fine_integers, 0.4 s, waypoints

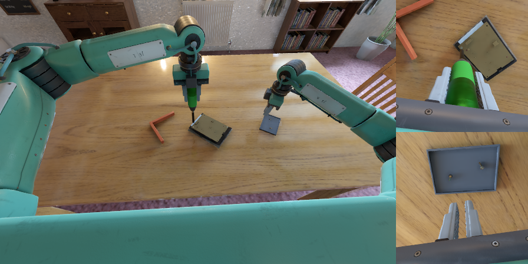R 601 -352 62, 3 4 -100, -91 42 -1, 11. L 560 -7 202, 0 -1 -100, 1 -100 1, 35. Base. Head -3 54. Camera 129 -6 584, 58 -3 -81, -5 -100 0
60148,-35171,6245,-16699,26073,315,1071,56009,-662,20238,31355,145,10,3457,0,0,0,-538,9441

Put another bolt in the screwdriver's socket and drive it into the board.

60748,-38161,4176,-10116,28670,538,1071,55999,-647,20312,31357,145,9,0,-2,-2,-1,-535,9442
